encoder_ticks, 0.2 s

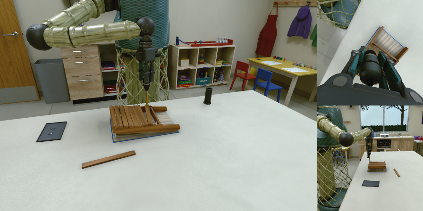R joints 66 31 99 123 71 97 147, 542 19 214, 0 0 -100, 85 53 1, 35. Torso joints 788. Base. Camera 1463 4 517, -89 8 -45, 8 100 2
2804,2401,3170,3445,2853,3156,3724,35,788,0,0,2048

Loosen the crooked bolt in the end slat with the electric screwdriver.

2804,2401,3170,3441,2855,3155,3721,25,788,0,0,2048
